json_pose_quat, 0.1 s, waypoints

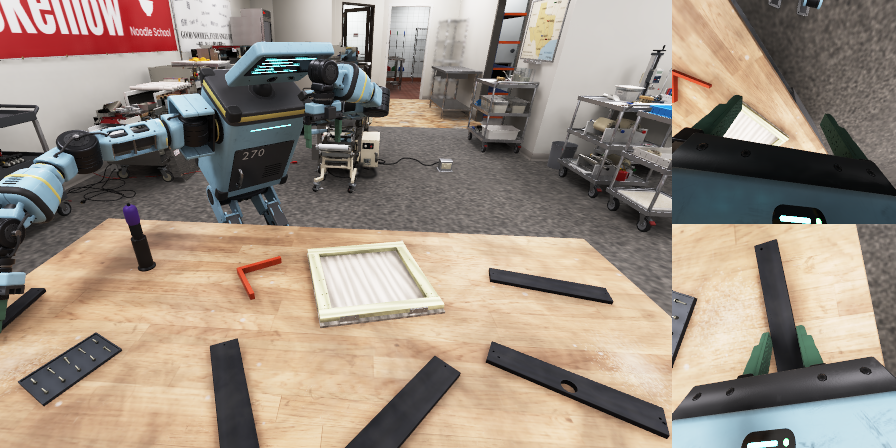R 393 -875 37, 43 -38 -82, -65 -76 1, 35. L 430 41 305, 0 0 -100, 0 100 0, 110. Base. Camera 1303 -662 594, -67 58 -47, 65 76 1
{"right": {"position": [0.393, -0.875, 0.037], "rotation": [0.108, 0.894, -0.332, 0.279], "gripper": 0.035}, "left": {"position": [0.430, 0.041, 0.305], "rotation": [0.000, -0.002, -1.000, 0.000], "gripper": 0.110}, "base": [0.000, 0.000, 0.000]}

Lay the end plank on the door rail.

{"right": {"position": [0.397, -0.865, 0.066], "rotation": [0.108, 0.896, -0.328, 0.280], "gripper": 0.016}, "left": {"position": [0.430, 0.041, 0.306]}, "base": [0.000, 0.000, -0.001]}
